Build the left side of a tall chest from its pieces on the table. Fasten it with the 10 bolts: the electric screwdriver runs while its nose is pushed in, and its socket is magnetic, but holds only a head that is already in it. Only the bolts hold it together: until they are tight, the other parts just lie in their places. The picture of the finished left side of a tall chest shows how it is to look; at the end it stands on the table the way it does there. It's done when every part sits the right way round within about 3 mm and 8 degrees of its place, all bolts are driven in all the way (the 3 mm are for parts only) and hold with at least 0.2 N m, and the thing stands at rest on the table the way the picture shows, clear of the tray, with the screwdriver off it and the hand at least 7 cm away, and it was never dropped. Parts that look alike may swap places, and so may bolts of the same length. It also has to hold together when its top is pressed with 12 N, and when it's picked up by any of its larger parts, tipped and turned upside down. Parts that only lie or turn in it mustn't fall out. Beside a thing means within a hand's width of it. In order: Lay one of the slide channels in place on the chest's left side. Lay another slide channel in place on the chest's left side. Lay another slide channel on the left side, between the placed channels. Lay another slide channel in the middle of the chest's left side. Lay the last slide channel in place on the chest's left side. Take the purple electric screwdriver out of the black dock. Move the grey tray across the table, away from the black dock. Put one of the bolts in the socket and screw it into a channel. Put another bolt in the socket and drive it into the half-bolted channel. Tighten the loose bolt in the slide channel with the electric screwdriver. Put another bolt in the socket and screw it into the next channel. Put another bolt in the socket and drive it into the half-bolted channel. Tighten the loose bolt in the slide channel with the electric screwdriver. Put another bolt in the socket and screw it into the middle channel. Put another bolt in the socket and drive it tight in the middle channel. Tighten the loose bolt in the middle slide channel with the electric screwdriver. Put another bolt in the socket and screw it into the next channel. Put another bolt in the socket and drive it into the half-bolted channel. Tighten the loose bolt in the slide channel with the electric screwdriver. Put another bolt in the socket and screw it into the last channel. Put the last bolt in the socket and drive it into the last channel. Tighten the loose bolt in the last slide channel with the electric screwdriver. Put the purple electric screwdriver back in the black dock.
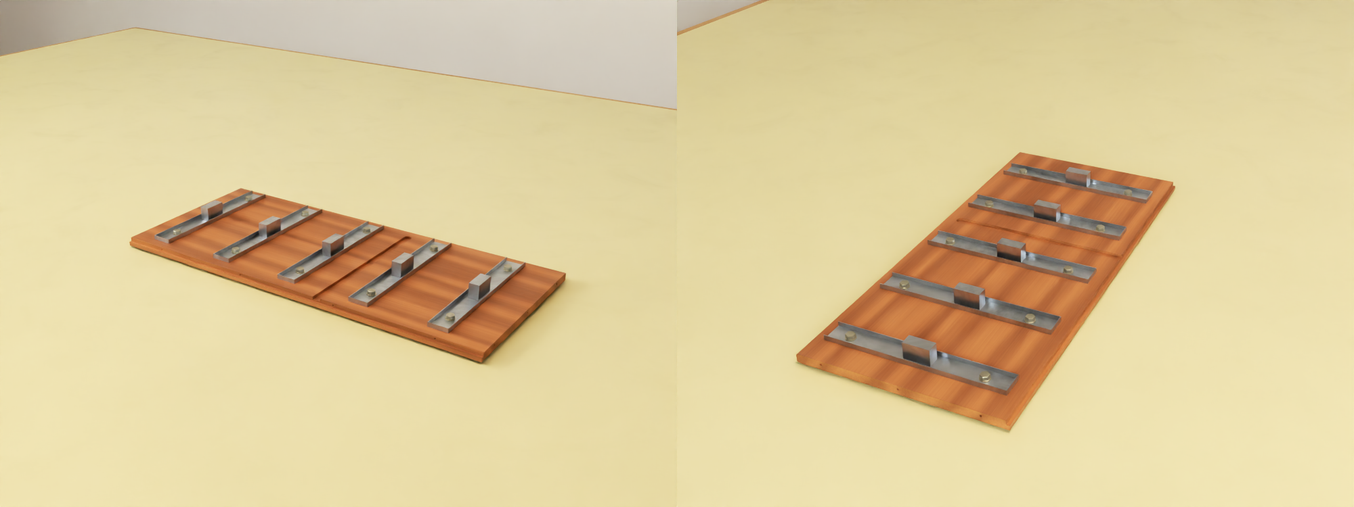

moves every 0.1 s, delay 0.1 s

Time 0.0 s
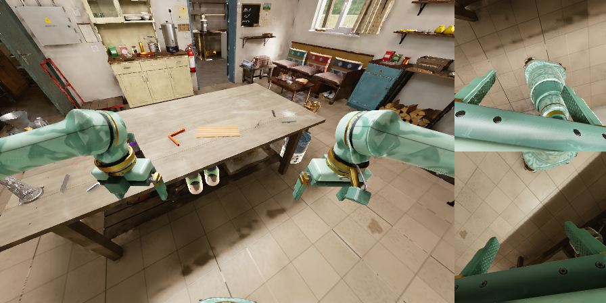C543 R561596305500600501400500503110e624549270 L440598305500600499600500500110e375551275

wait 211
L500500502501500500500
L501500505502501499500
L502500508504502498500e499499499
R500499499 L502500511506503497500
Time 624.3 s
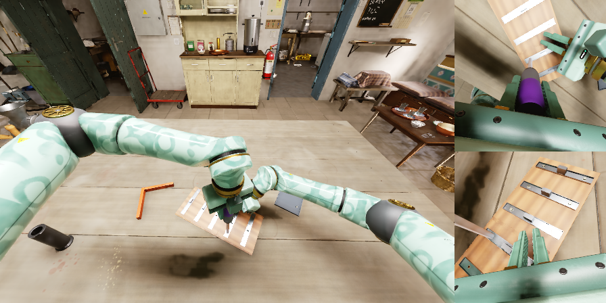C543 R497642317433571479471500596010e589586284 L499607298500600499590500543034e427543306

L499478500
L499483500
hold
L500498501
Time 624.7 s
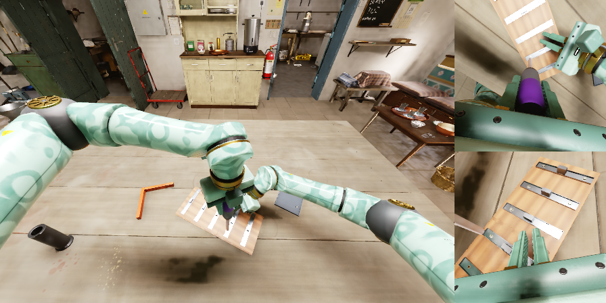C543 R497642317433571479471500596010e589586284 L499600298501600499590500543034e427539306

hold
hold
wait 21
R501502499 L500497500
R501498499 L500493500
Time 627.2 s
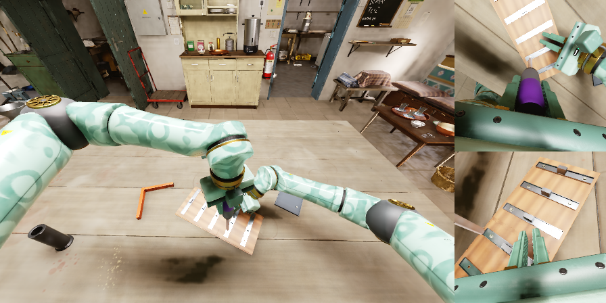C543 R497642317433571479471500596010e589586284 L499600298501600499590500543034e427538306

R502492495500502499500 L500489500
R504485489500506499500 L501487500
R508485481500511499500 L501489499
R512490472500517499500 L500493499
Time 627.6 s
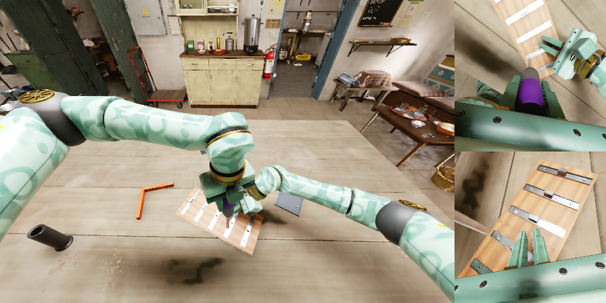C544 R499638313433572484477501597010e593585282 L499596298501600499590500543034e427536305

R514495467500520500500
R513498467500520501500
R509503474500516502500
R505509484500509501500
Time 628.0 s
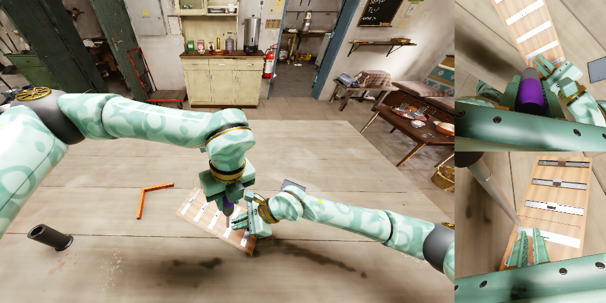C543 R504636300431572503505500600010e606586271 L499595298501600499590500543034e427535305

R503512493499504501500 L500499500
R502512497
R501510499500500500500 L501499501
R500508499 L502499504
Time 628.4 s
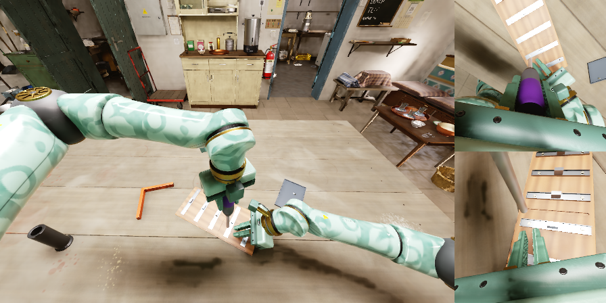C544 R506641298430571507511501599010e609588264 L499595298501600499590500543034e427535305

R500506500 L506500511
R500505500 L511503521
L515505529
L517507535
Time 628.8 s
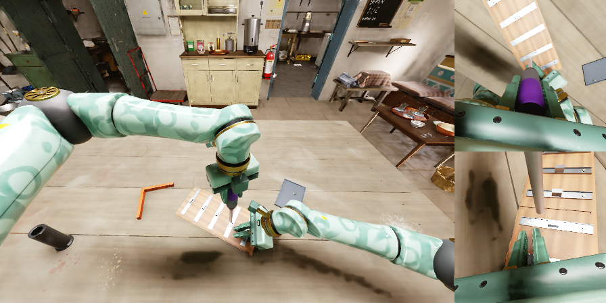C543 R505642298430571507510501599010e609589265 L503596305500600499590500543033e429535306

L516508533
L512510525
L508509516
L503507507
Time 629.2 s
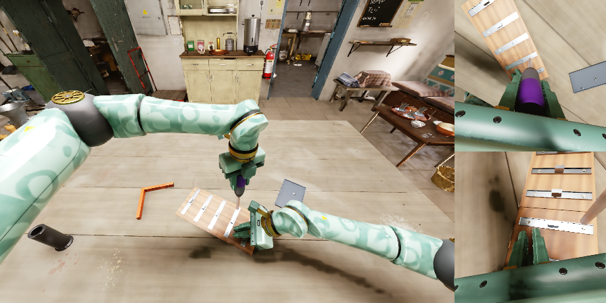C543 R505642298430571507510501599010e609589264 L508600317500600499590500543034e436537306

L501504501
hold
L500499500
hold
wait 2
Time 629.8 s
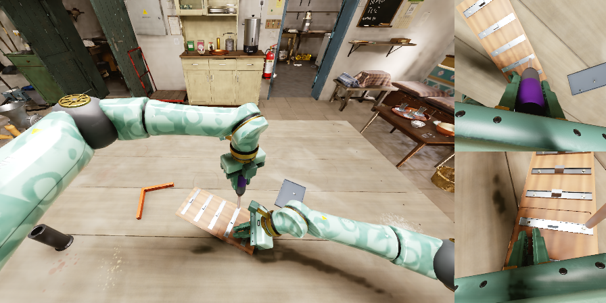C543 R505642298430571507510500599010e609589264 L509602318501600499590500543033e438538306

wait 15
L499500500
L499502500
L498505500
L498507500
L499507500
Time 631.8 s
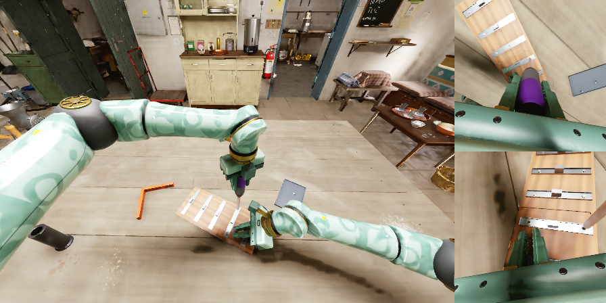C543 R505642298430571507510500599010e609589264 L509604318501600499590500543033e437539306

L500505500
L501505500
L500505500
L500505499
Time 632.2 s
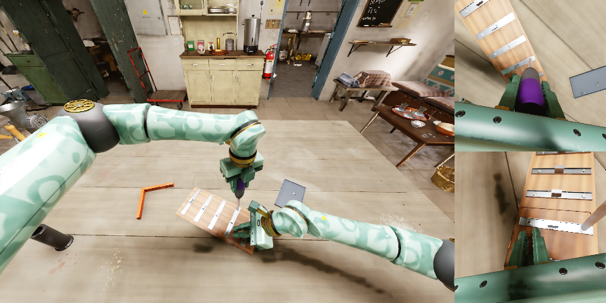C543 R505642298430571507510500599010e609589264 L509606318501600499590500543033e437541307

L500506500
L500506500
hold
hold
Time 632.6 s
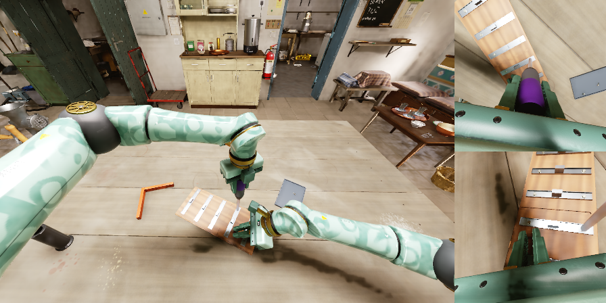C543 R505642298430571507510500599010e609589264 L509608318501600499590500543033e438541307

hold
hold
hold
hold
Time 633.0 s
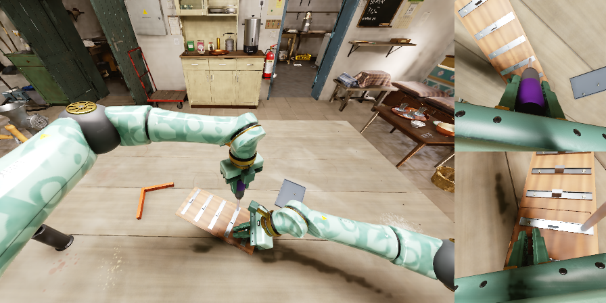C543 R505642298430571507510500599010e609589264 L509608318501600499590500543033e438541307

hold
hold
hold
L499504500
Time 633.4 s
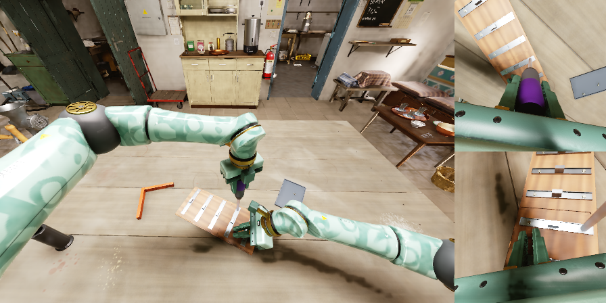C543 R505642298430571507510500599010e609589264 L509608318501600499590500543033e438541307

hold
hold
L500503500
hold
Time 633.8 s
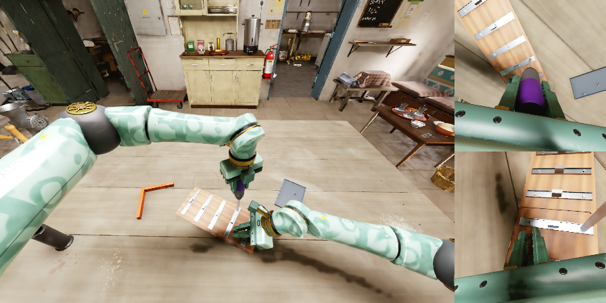C543 R505642298430571507510500599010e609589264 L509608318501600499590500543033e437542307

L500502500
hold
hold
L499503500
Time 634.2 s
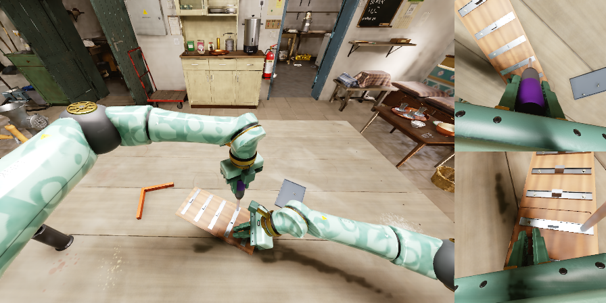C543 R505642298430571507510500599010e609589264 L509608318501600499590500544033e438541307

hold
hold
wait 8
L500497500
L500490500
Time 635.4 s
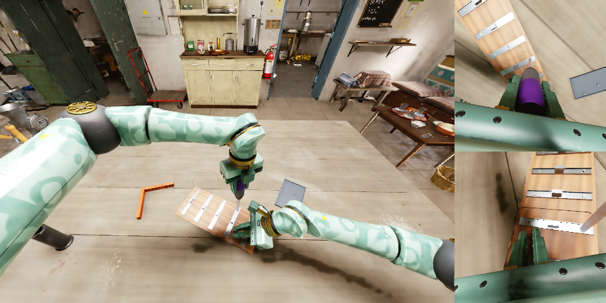C543 R505642298430571507510500599010e609589264 L509608318501600499590500543033e437542307

L500485499
L500480499
L500485499
hold
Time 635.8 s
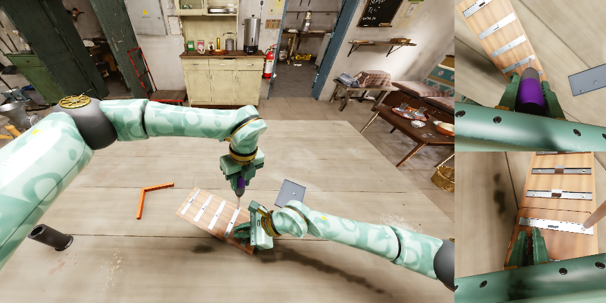C543 R505642298430571507510500599010e609589264 L509602318501600499590500543033e437538306

hold
hold
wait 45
L499498500
R501501499 L499493500e499500500
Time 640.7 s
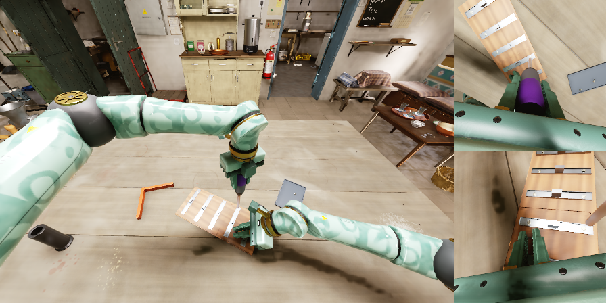C543 R505642298430571507510500599010e609589264 L509601318501600499590500543033e437537306

R501495500499501498500 L498487498
R503488502496505498500 L495477494
R507483505491510498500 L492468490
R513487508483518497500 L489462485
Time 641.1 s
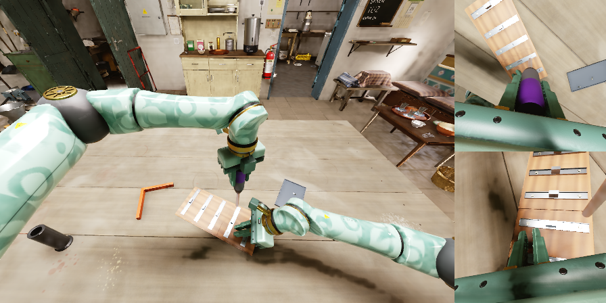C544 R506639298432573507515505599010e609588264 L507594316501600499590500543033e436535306

R518492511477525496500 L489462483
R521495514475529496500 L491470487
R521497515475531496500e503494501 L494481492
R521499515475532496500 L497491497
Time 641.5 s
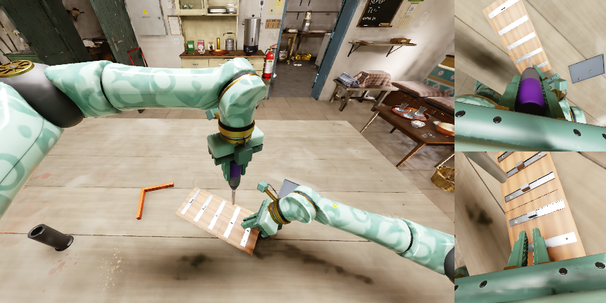C543 R514636304438578506550533580010e611586264 L503581311501600499590500543033e431526304

R521499515476533495500
R521499514477533495500 L500499499
R522499515478534495500
R523500515479534495500
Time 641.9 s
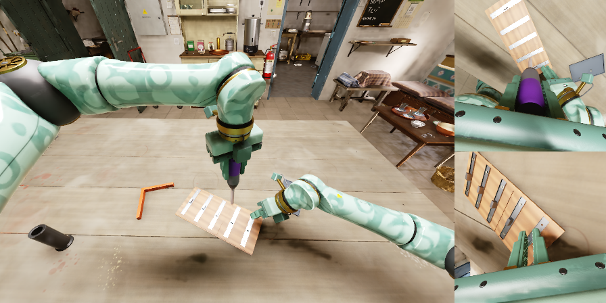C544 R524636310447584506581549531010e612585265 L503580310501600499590500543033e430525304

R522501515480535495500
R521501514481536495500
R521501514482536495500
R521500514483536495500
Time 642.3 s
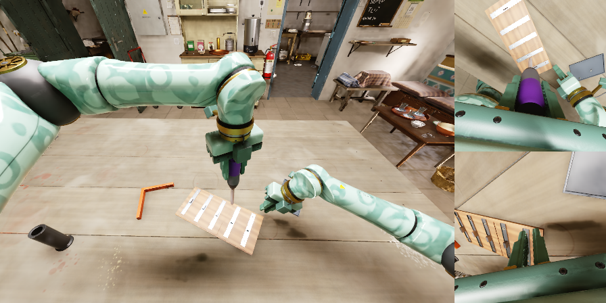C544 R533636316456589505585544471010e612585265 L503580310501600499590500543033e430525304

R520499514484537495500
R521499514485538495500
R521500514486538495500
R521500514487538495500
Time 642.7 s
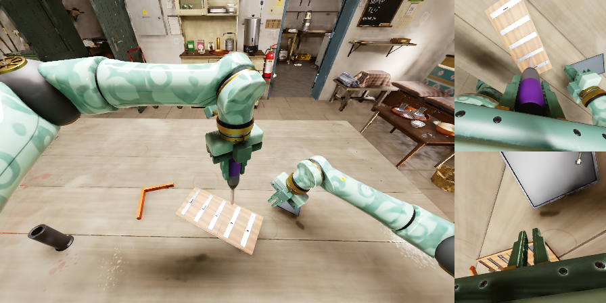C543 R542636322465594506557526422010e611584267 L503580310501600499590500543033e430525304

R521501513488539495500
R522500513489539494500
R522500514490539494500
R521499515491539495500
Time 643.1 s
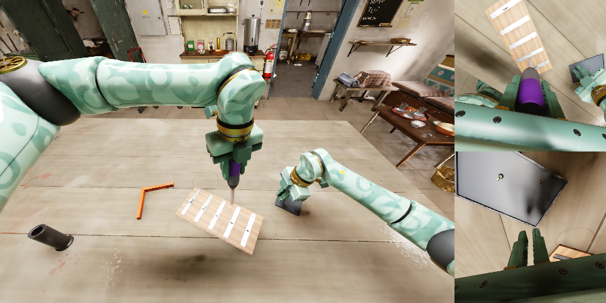C543 R551636328476597506505507400010e609584269 L503580310501600499590500543033e430525304

R521499514493538495500e499493509
R521499514494538495500e502486511
R522499514495538494500
R522499513496537494500e498491509
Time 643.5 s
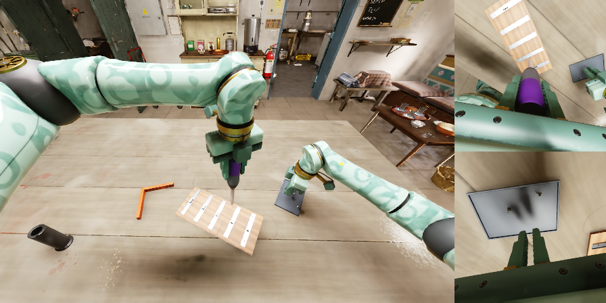C544 R560636335487599506450499413010e608581272 L503580310501600499590500543033e430525304

R519501512497535495500
R515506509498527496500
R510511506499517498500
R504511503500508499500
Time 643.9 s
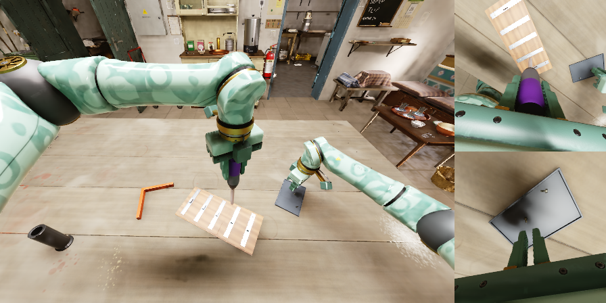C544 R567638339496600505417500444010e607580275 L503580310501600499590500543033e430524304

R501508501
R499504499
hold
R500500499
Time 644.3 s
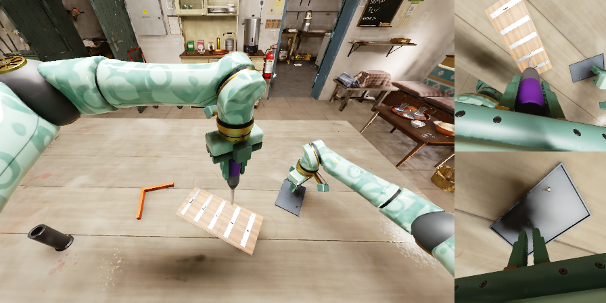C544 R568641340497600506415500447010e605582275 L503580310501600499590500543033e430525304

hold
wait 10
R500501499500501500500
R501502498500503500500
R502503498500504500500
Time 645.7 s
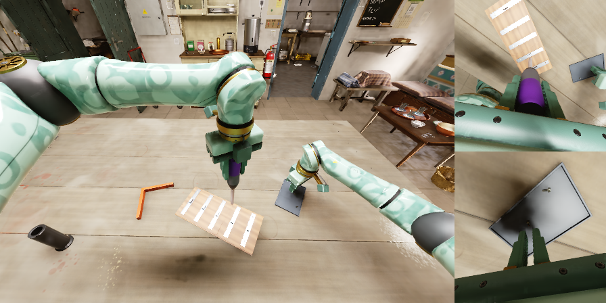C543 R568641340497600506415500448010e605582275 L503580310501600499590500543033e430525304

R502504498500504500500
R501504498500504500500
R501504498500503500500
R501504499
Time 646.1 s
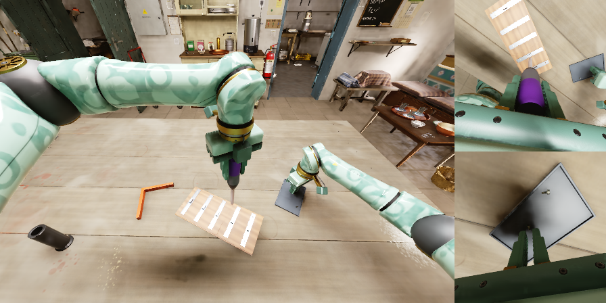C544 R569643339497600506412500453010e605583274 L503580310501600499590500543033e430525304

R500504499
R500503499
R500503499
hold
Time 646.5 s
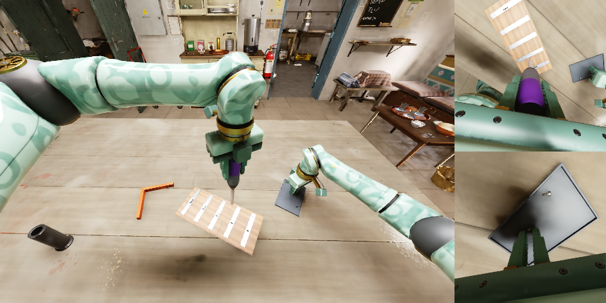C544 R569645339497600506411500454010e605584273 L503580310501600499590500543033e430525304

R500499499
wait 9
R499500500
hold
R499499500
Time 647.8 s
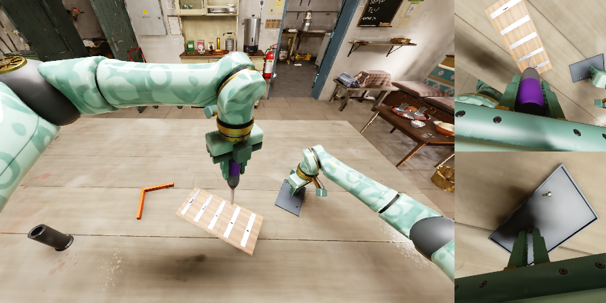C543 R569645339497600506411500454010e605584273 L503580310501600499590500543033e430525304

hold
hold
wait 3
R500499500500500500497
hold
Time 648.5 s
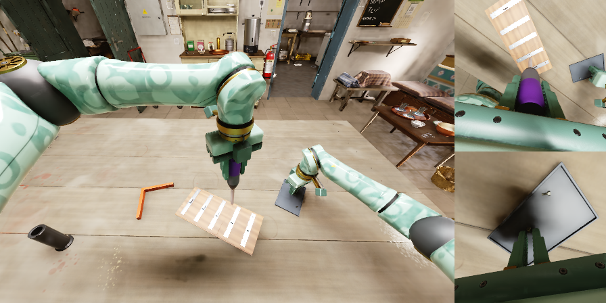C544 R569645339497600506411500454006e605584273 L503580310501600499590500543033e430525304

R500500500500500500497
hold
hold
hold
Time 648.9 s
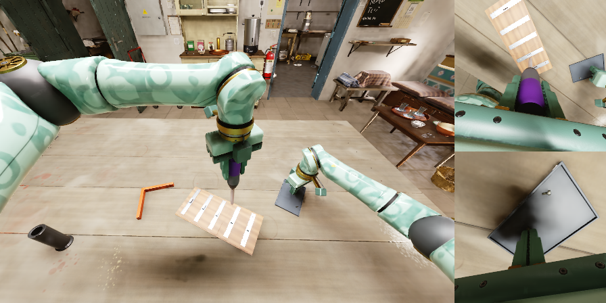C543 R569645339497600506411500454002e605584274 L503580310501600499590500543033e430525304

hold
R500500499500500500509
hold
hold
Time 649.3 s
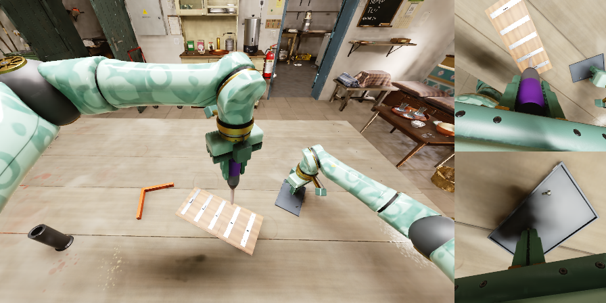C543 R569645339497600506411500454002e605584274 L503580310501600499590500543033e430525304

hold
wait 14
R499498500501500500505
R499494500
R499489499500499500500
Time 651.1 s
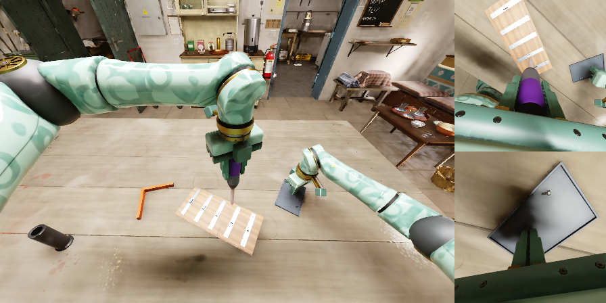C544 R568645339497600506411500454002e605584273 L503580310501600499590500543033e430525304

R497483498499494501500
R493481497500486503505
R488486494500474506500
R483492492501465509500
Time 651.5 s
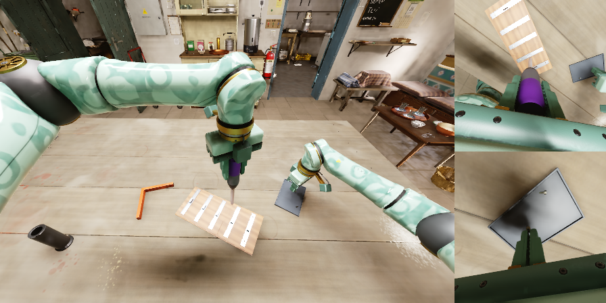C544 R567638338493600506419498441002e607581274 L503580310501600499590500543033e430525304

R480495491502460511500
R479496491504458511500
R479496491506458512500
R479495491508458513500
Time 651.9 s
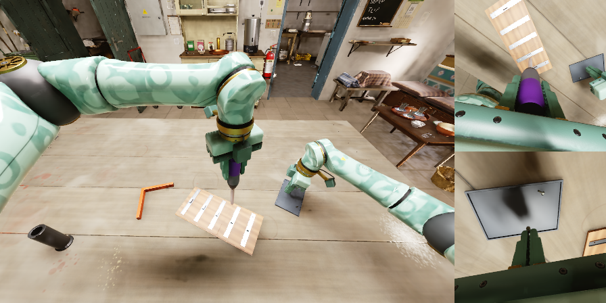C544 R558636334476597500467492406002e608579274 L503580310501600499590500543033e430525304

R480495491509459513500
R480495490511460513500
R480495490513460514500
R480495490515461515500
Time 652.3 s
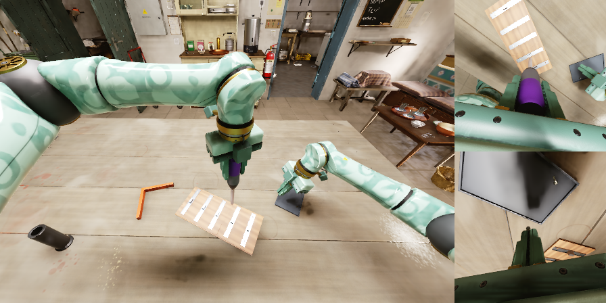C544 R550634331460591494528506404002e609579273 L503580310501600499590500543033e430525304

R480496491516462515500
R480496491518462516500
R479495490520463516500
R479494490522465517500
